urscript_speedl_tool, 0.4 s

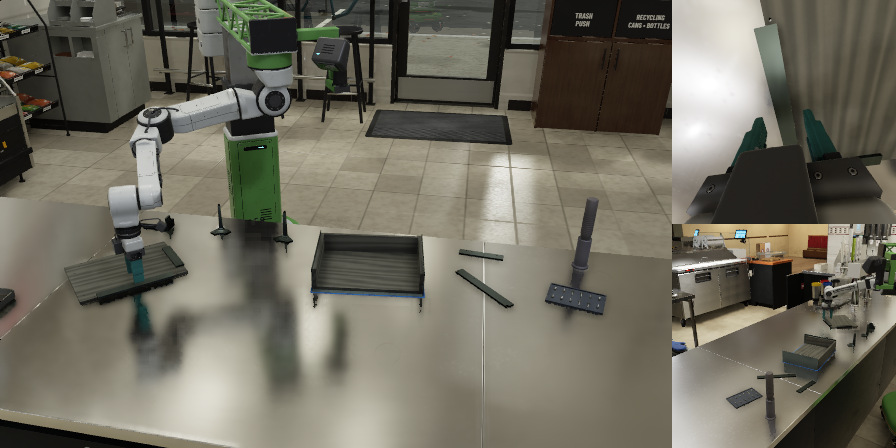R -566 915 1506, 0 100 -1, -53 0 85, 52. Base. Camera 965, 0 45 89, 100 1 0

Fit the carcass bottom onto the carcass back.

speedl(in_tool([0.000, 0.000, 0.012, 0.00, 0.00, 0.00]), a=5)
rq_move(135)
set_base([0.000, 0.000, 0.000])
